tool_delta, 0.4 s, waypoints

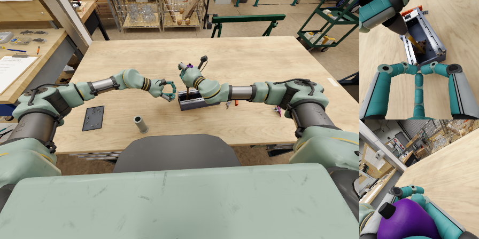R 0 400 525, -54 15 83, 38 92 8, 12, tips 0 3 136, -13 -8 57, 19 -13 85. L -29 509 443, 80 58 14, 22 -7 -97, 8, tips 0 12 133, 10 -6 133, -10 -6 132. Base. Camera 577, 0 87 49, 100 0 0

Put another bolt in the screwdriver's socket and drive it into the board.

R500500500499500500488t500503498i528521464m460513436 L500500500500500500499t500499500i500501500m500500500 B500500500
